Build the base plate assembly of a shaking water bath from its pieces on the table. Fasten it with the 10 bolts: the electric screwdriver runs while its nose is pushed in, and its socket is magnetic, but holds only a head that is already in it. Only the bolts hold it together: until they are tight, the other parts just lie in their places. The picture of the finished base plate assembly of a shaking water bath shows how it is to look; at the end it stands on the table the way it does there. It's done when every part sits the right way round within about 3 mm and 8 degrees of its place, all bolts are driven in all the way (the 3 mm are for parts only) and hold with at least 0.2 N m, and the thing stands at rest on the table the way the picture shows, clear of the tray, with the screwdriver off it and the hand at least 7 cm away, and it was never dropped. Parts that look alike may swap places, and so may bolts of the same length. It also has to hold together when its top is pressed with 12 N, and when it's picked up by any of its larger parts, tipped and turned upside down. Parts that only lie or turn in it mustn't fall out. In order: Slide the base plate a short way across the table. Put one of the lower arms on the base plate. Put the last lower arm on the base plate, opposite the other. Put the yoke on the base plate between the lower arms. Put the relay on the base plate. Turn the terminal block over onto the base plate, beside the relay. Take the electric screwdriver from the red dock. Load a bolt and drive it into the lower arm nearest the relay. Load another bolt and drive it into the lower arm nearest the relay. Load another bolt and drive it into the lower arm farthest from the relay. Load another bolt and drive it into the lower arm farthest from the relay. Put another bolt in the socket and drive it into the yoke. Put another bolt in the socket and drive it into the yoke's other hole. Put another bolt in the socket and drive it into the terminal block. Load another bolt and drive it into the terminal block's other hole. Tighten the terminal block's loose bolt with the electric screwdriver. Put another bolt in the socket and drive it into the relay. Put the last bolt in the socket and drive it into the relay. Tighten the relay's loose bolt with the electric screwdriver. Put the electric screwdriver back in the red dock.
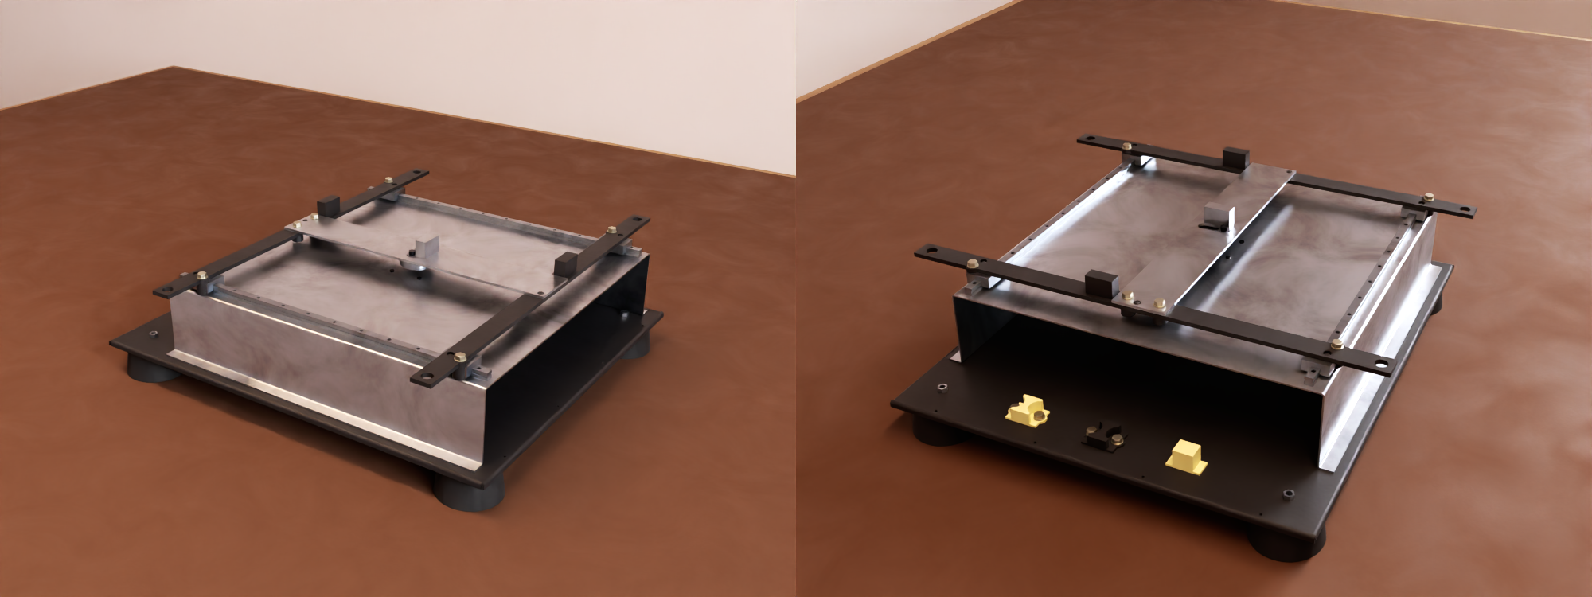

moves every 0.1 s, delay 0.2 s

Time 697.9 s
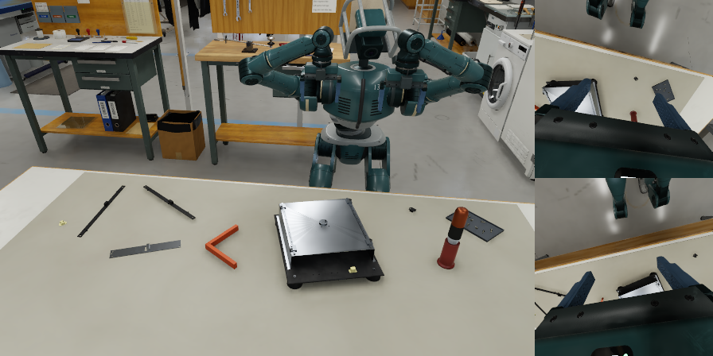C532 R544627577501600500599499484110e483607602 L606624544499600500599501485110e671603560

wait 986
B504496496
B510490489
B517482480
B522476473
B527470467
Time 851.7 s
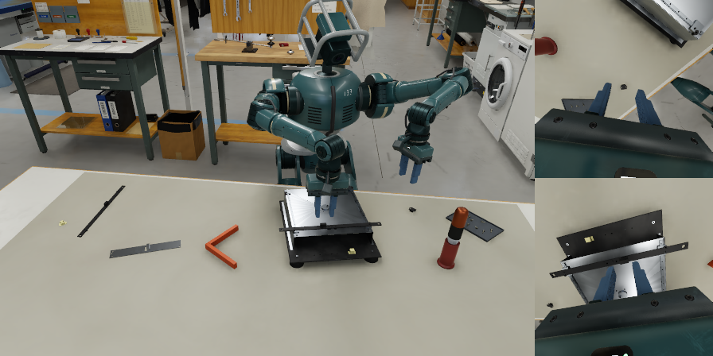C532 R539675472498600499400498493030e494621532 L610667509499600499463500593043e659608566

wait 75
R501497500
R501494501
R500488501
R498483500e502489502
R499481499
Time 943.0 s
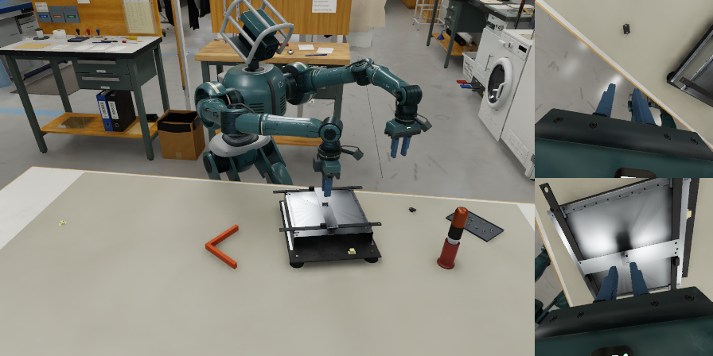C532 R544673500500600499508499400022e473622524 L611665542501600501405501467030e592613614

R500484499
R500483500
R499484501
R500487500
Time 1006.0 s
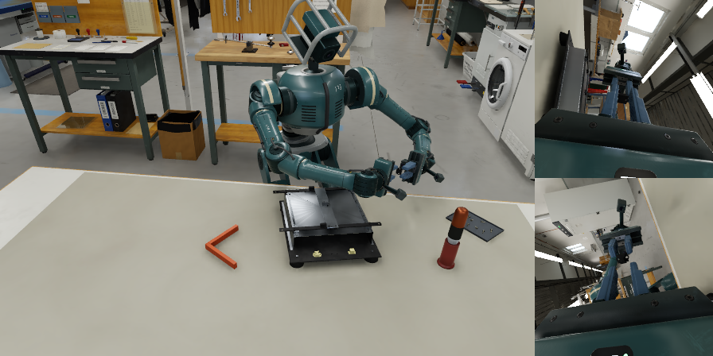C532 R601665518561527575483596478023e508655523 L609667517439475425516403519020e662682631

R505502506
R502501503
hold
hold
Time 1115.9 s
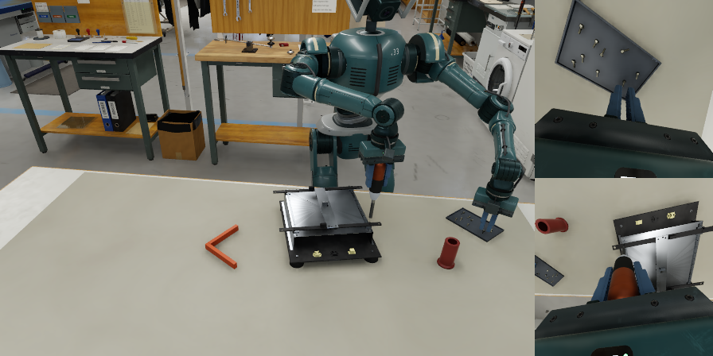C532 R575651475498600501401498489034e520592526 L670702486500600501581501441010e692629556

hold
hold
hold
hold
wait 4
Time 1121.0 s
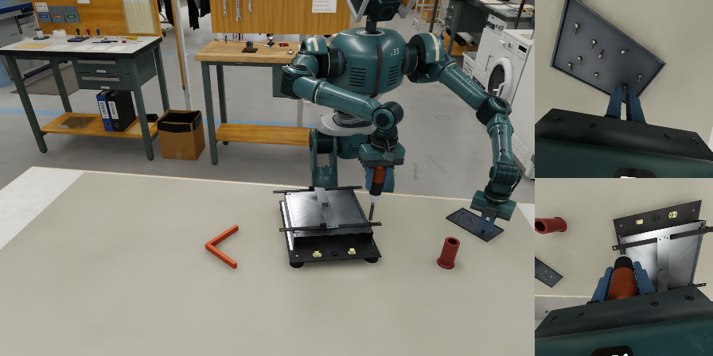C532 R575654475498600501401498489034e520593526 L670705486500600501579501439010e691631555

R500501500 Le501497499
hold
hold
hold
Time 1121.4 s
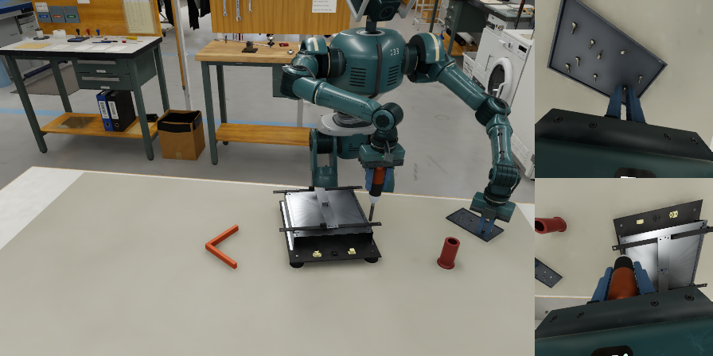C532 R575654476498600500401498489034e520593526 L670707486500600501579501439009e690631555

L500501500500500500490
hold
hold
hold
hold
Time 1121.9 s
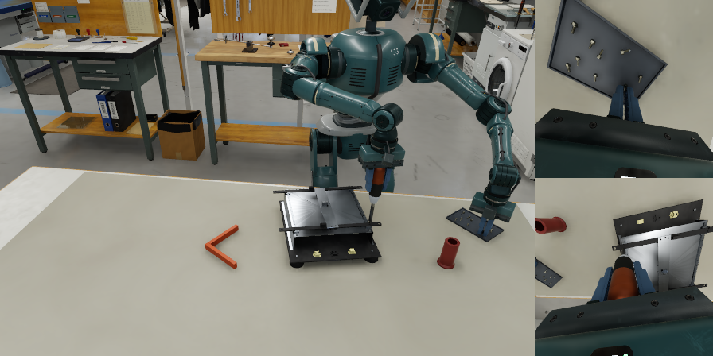C532 R575655476498600501401498489034e520593526 L670707486500600501579501439002e690631555

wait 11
L498498500500499501500
R499500500 L496494501500496502500
L489487500500490506500
R499500501 L481482499500483510500
L473481498502475515500
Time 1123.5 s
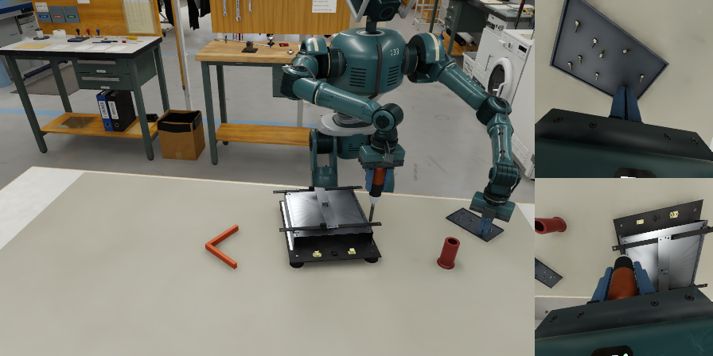C532 R575655476498600501401498489034e520593526 L669705486498600501581502442002e692630556

L468484498504469519500
R499500500 L466486498506466521500
L466489497507466521500
R500501501 L468491497510467521500e499508504
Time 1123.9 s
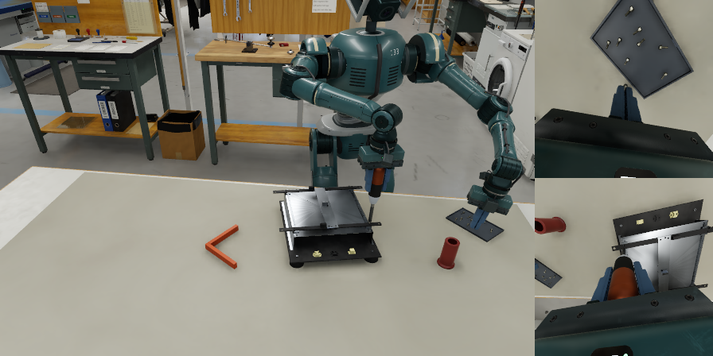C532 R575655476498600500401498489034e519594526 L657698485475597499594524476002e692632557

L469491498513468522500
R501503500500500500500 L471491498515469523500
R500505500 L473492499517471523500
R500506500 L473492499519472522500
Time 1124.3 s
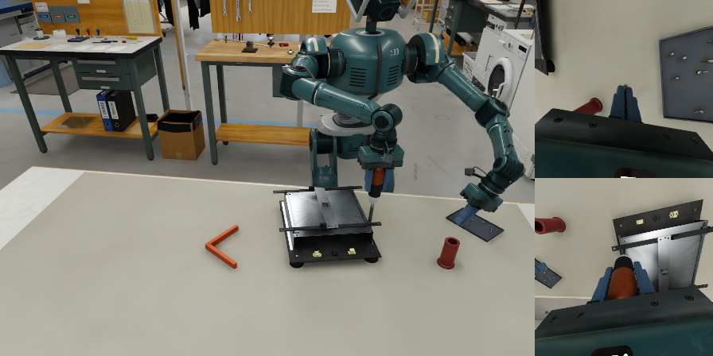C532 R575655476498600500401498489034e519594526 L644694485448585496582551526002e691636559

R500506500 L473492498522474522500
L473492498524476523500
L472491499525478524500
L471491499526480523500
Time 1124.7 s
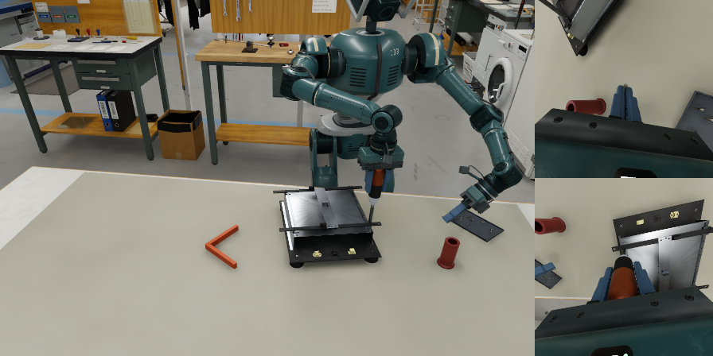C532 R575656476498600500401498489034e519594526 L632690484426566493545558568002e688642560

L470491498528482523500
L468489498528484523500
L468489499528487522500e483510500
L470490499523491518500
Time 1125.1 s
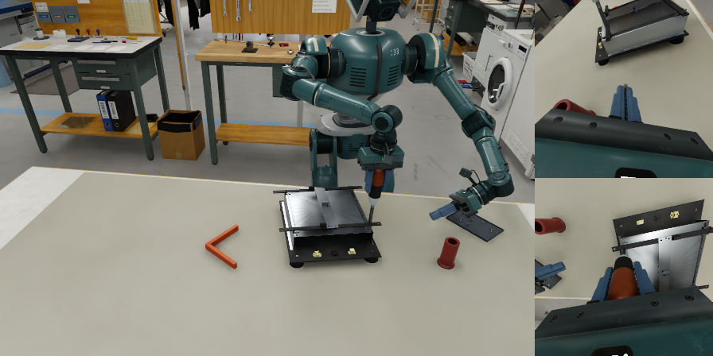C532 R575656476498600500401498489034e519594526 L620686484410542491506533594002e681648561

R500505500 L474492499518494514500
L480494498511496509500
L488496498505498504500
L494498499502499501500
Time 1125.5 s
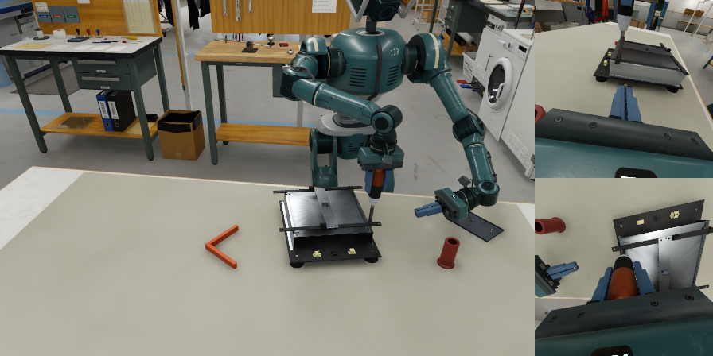C532 R575656476498600500401498489034e520594526 L608682483403522489489502599002e675651560

hold
R500504501
hold
hold
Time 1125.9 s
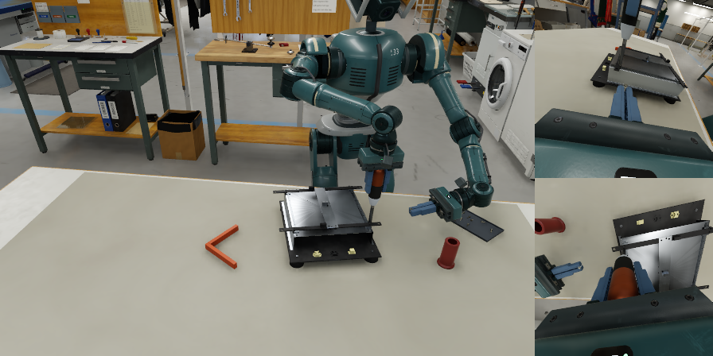C532 R575656476498600500401498489034e520594526 L606681483403520488488499599002e674651560

hold
R500505501
hold
hold
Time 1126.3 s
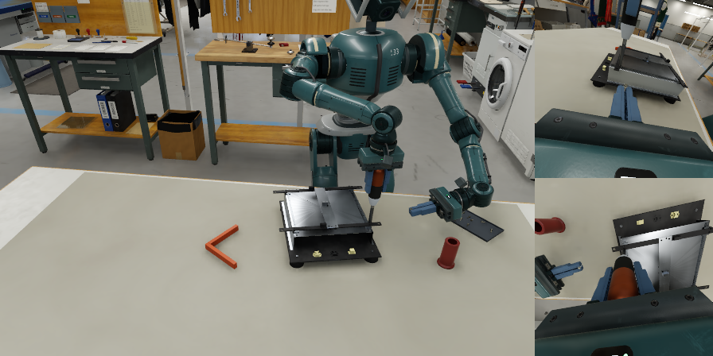C532 R575656476498600500401498489034e519594526 L606681483403521488488499599002e674651560

R500504500
hold
R501504500
hold
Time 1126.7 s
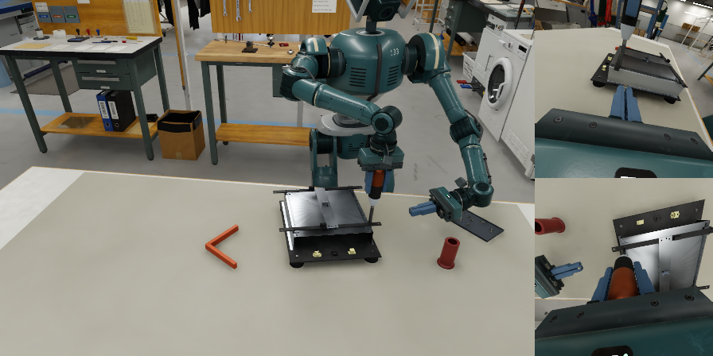C532 R575657476498600500401498489034e519594526 L606681483403521488488499599002e674651560

hold
R500505500
hold
hold
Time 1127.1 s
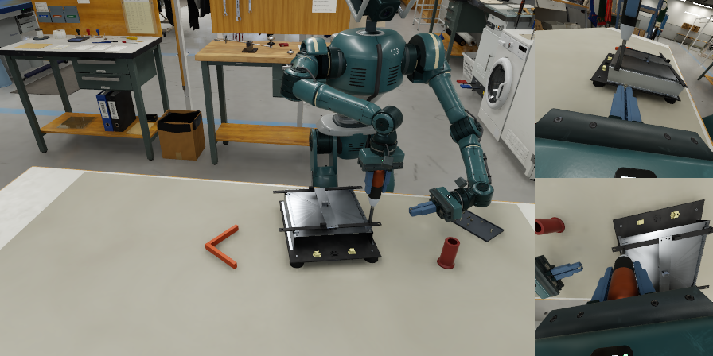C532 R575657476498600500401498489034e520594526 L606681483403521488488499599002e674651560

hold
R500505501
hold
hold
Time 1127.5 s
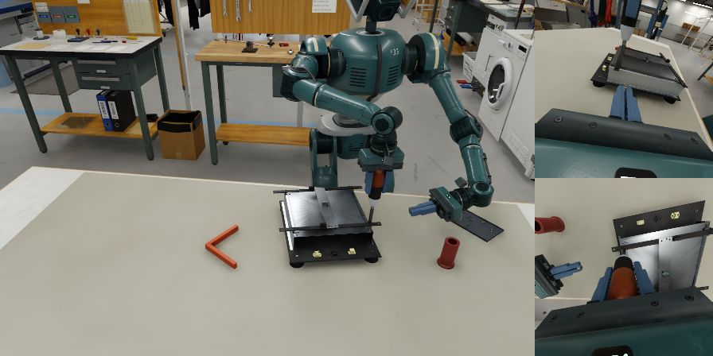C532 R575657476498600500401498488034e520594526 L606681483403521488488499599002e674651560

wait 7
R500504500
R500501500
R500498500
R500494501
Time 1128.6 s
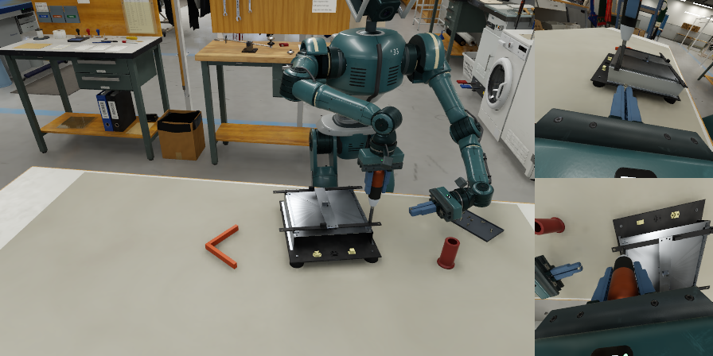C532 R575657476498600500401498489034e519595526 L606681483403521488488499599002e674651560

R501491501
R503484501e502490501
R509481502
R518481505
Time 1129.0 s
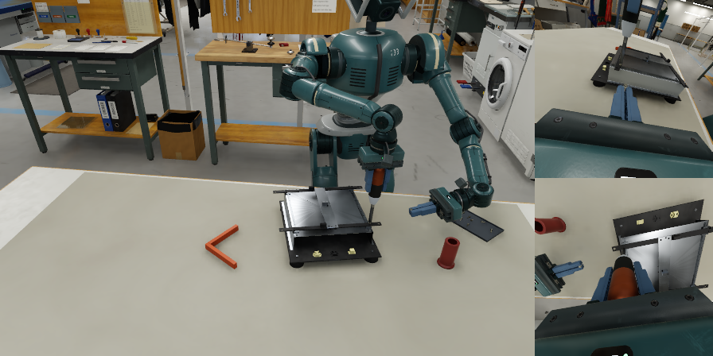C532 R575654476498600500401498489034e520593526 L606681483403521488488499599002e674651560

R528482507
R538482509
R545485510500500499500
R546489510
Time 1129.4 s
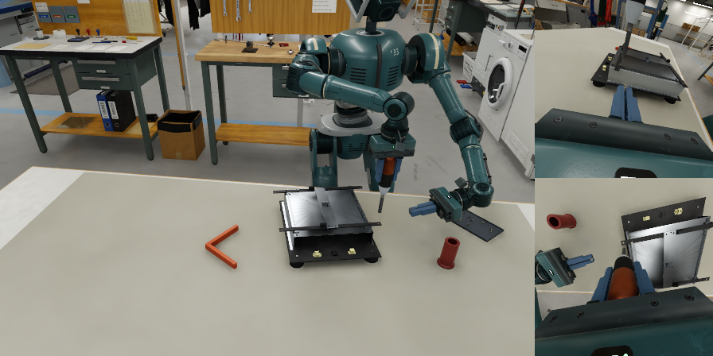C532 R586646478498600501401498489034e527589525 L606681483403521488488499599002e674651560

R541493509
R533499508
R524503507
R513505504
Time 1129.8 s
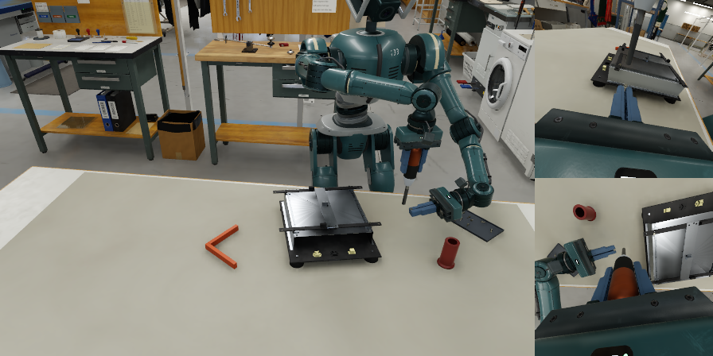C532 R601643482499600501401499489034e538588525 L606681483403521488488499599002e674651560

R506504502
hold
hold
hold
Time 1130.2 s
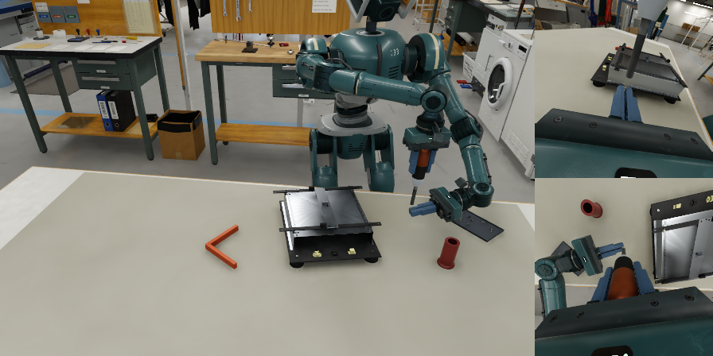C532 R607646483499600500401499489034e544589525 L606681483403521488488499599002e674651560

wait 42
L500499500
L500497500500500501500
L499495501500500503500
L499494501499500503500
L499494501499500503500
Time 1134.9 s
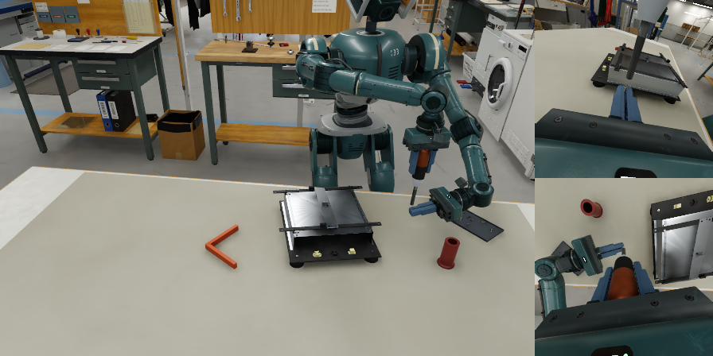C532 R607646483499600500401499489034e544589525 L606681483403520488488499599002e674651560

L499494501500500503500
L499496501
L500496499
hold
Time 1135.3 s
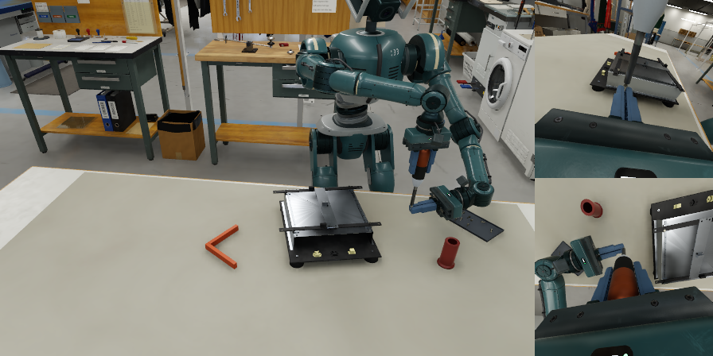C532 R607646483499600500401499489034e544589525 L606678483402515488488499599002e674652561

L501497500
hold
L499497502
L498497501
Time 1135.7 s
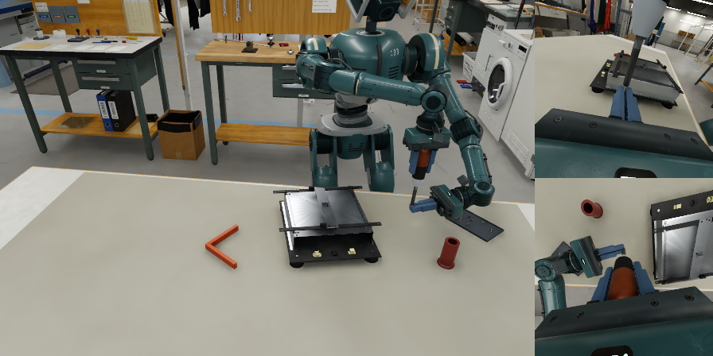C532 R607645483499600500401499489034e544589525 L606677483402515488488499599002e675652561

R500501500 L499497499499500501500
hold
L500496499
R500501500500507499500
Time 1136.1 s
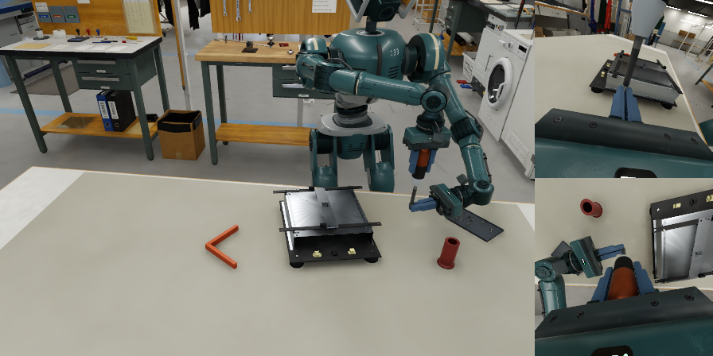C532 R607645483499600501401499489034e544589525 L606677483402515488488499599002e675652561

R500500501500522500500 L501496500
R499500501500534500500 L500497500500500502500
R499501501500539500500 L501498500500500503500
R499502501501539500500 L500499500500500503500
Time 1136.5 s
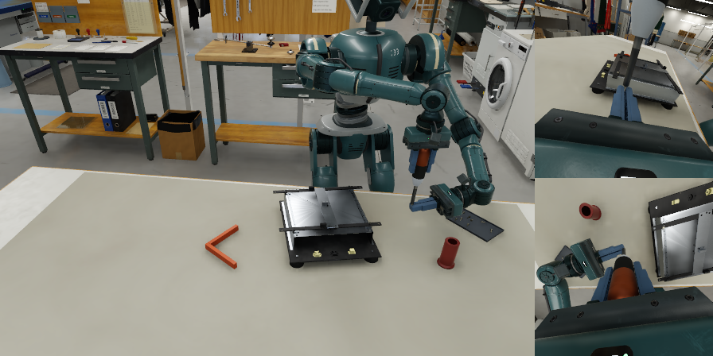C532 R607645483499600500400499508034e544588525 L606677483402515488488499599001e675652561

R499502500501539500500 L500498500500500503500
R500502500501539501500 L500498500499500503500
R500502500501538501500 L499498500499500503500
R500502501500524501500 L499499500500500503500
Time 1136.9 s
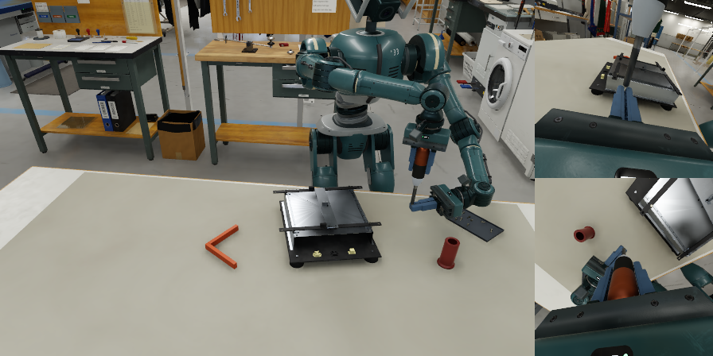C532 R606645483500600501416500554034e543588525 L606677483401512488488499599001e674652561

R499502501500494500500
R500502501500470500500
R500502501500460500500
R500502501500457500500
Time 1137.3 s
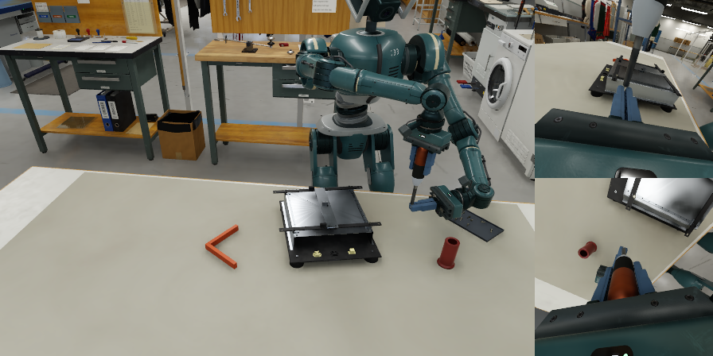C532 R606645483500600501429499571034e543588525 L606677483401509488488499599001e673652561

R500502501500456500500
R500502501500456500500
R500502501500456500500e500501500
R500502501501466500500
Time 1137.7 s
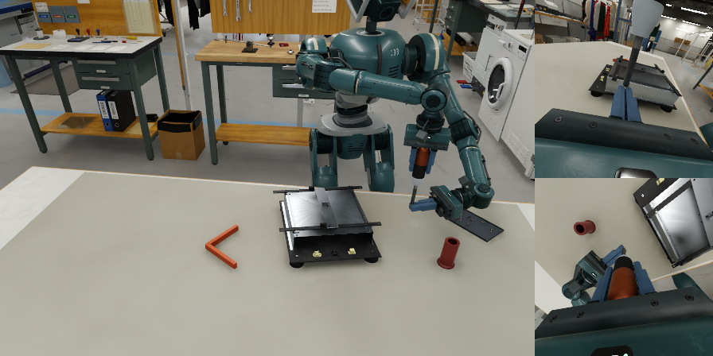C532 R607645483499600500402499518034e543589525 L606677483401509488488499599002e673652561

R500502501501489500500
R501502501501505500500
hold
hold
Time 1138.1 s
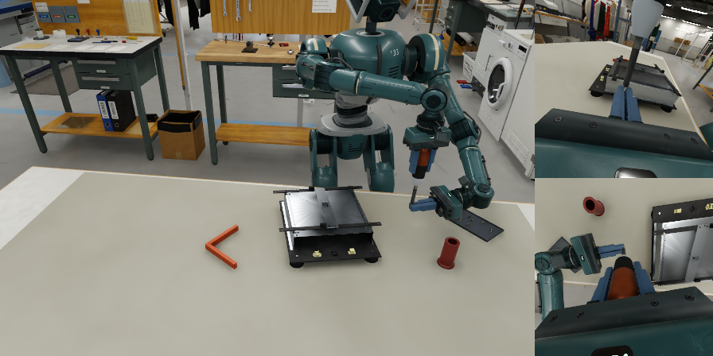C532 R607645483499600500401499485034e544589525 L606677483401509489488499599002e673653561

hold
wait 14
R500502501500488499500
R500502501500473499500
R500502501501463499500
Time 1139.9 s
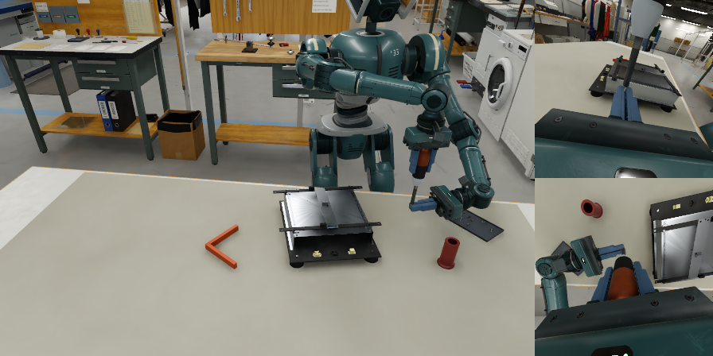C532 R607645483499600500401499487034e544589525 L606677483401509489488499599002e673653561

R500502501501460500500
R501501501500460500500
R500501501500461500500
R500501501501462499500
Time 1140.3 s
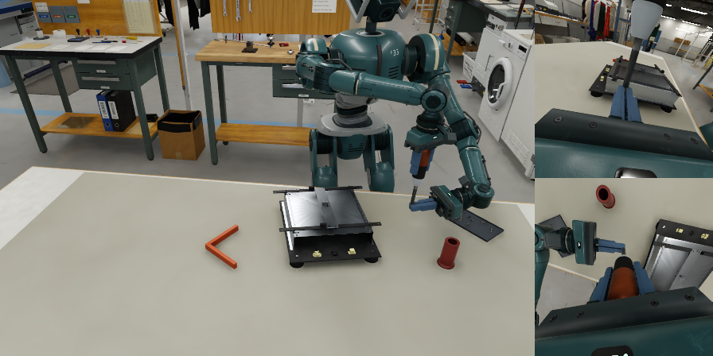C532 R607645483499600499420499440034e544590525 L606676483401509489488499599001e673653561

R500501501501465499500
R500501501501488500500
R500501501501518500500
R500501500501537500500
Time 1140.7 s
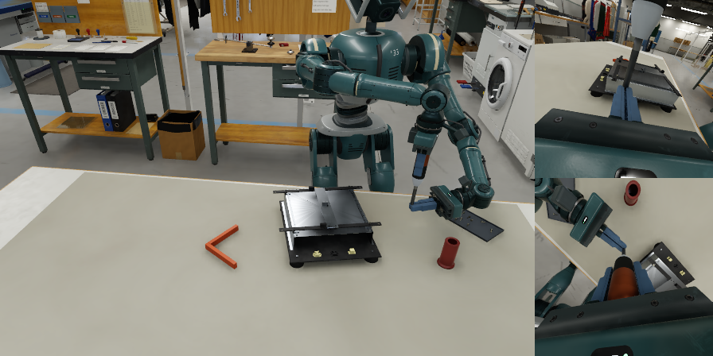C532 R606645484499600499458499409034e544590525 L606677483401509489488499599002e673653561

R500501500501541500500
R501501501500542500500
R501500501500543500500
R500500501501544500500
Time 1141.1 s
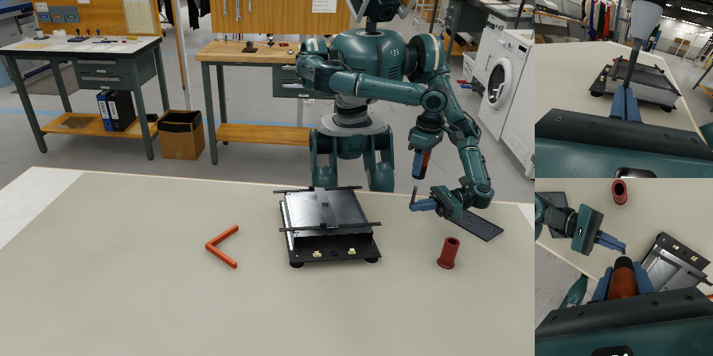C532 R606645483499600500420499439034e544590525 L606677483401509489488499599001e673653561

R500500500501543499500
hold
R500501500500502500500
R500501500500493500500
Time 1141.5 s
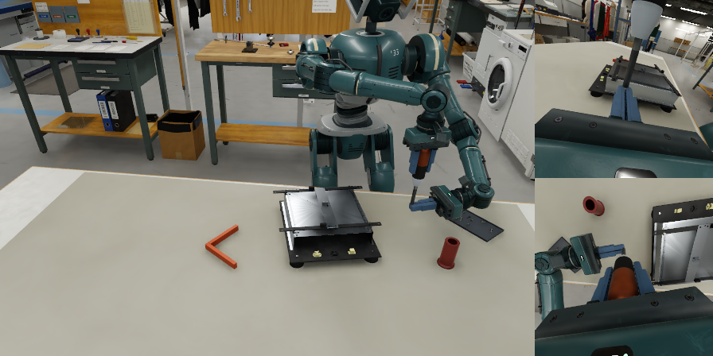C532 R607645483499600500400499495034e544589525 L606676483401509489488499599001e673653561

hold
hold
hold
hold
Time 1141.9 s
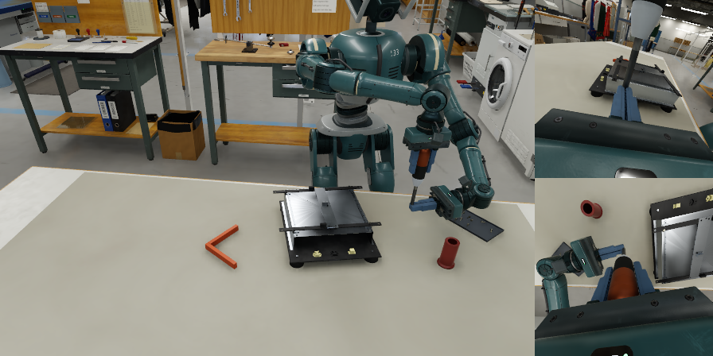C532 R607645483499600500401499490034e544589525 L606677483401509488488499599001e673653561

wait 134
L500499500
L500500500
L500501500500500500514
L500501500500500500508
hold
hold
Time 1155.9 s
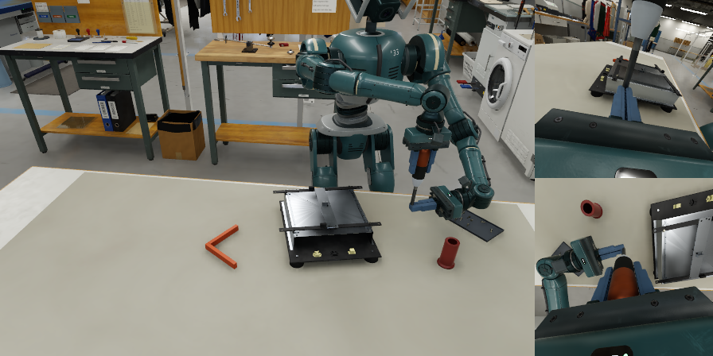C532 R607645483499600500401499490034e544589525 L606677483401509488488499599002e673653561

hold
R500497501500499500500 L502500501
R499495500 L507501502500500499500e504497501
R497492499500500500500 L515504504500500497500
R491490498 L524507506500500492500
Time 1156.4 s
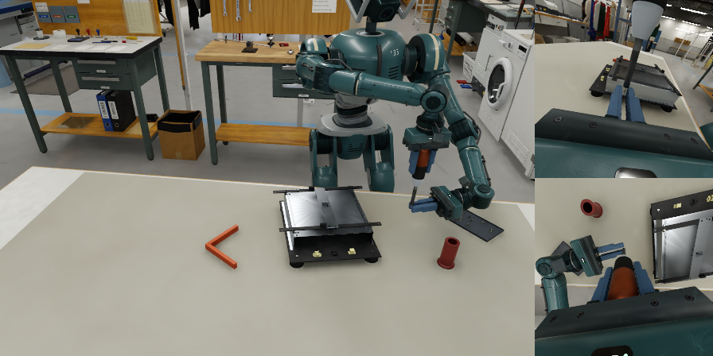C532 R606645483499600501401499489034e543589525 L606677483401510488488499599008e673652561

R480491496 L534509508500501484500
R467492493 L543510510500501475500
R455494492 L549513512500502467500
R448496491 L551517513500502461500e543467506
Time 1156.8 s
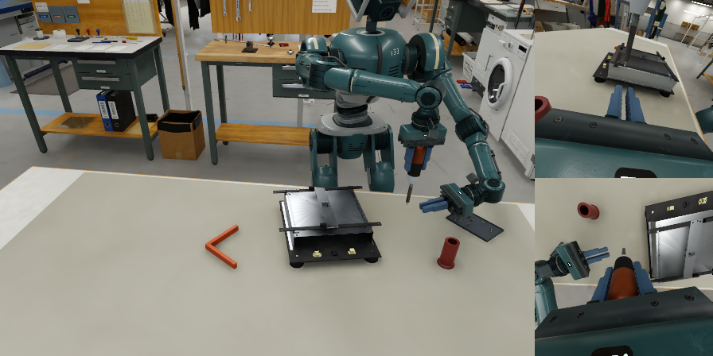C532 R599642481499600500401499489034e537587525 L620680486405530489489502599008e685649564

R445499491 L551516512500503458500
R444500490 L550516512501504457500
R445501490 L550517511502504457500
R446501490 L550518512503504459500
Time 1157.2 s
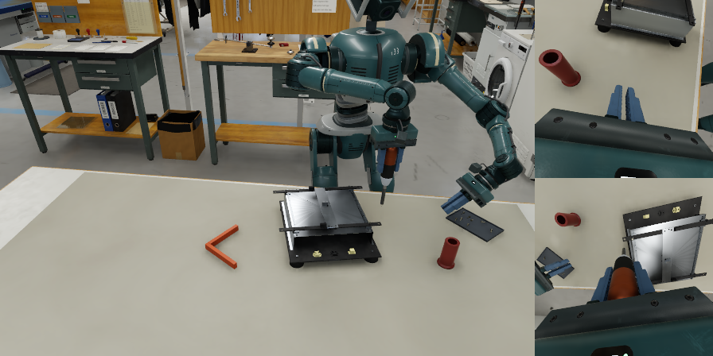C532 R577641478499600500401499489034e519587527 L640687491437577492496506600008e699635565

R448501493e468500511 L547519513503504462500
R447502494 L541521512503504468500
R447503494 L530521509502503477500
R447505493 L519519505502502485500
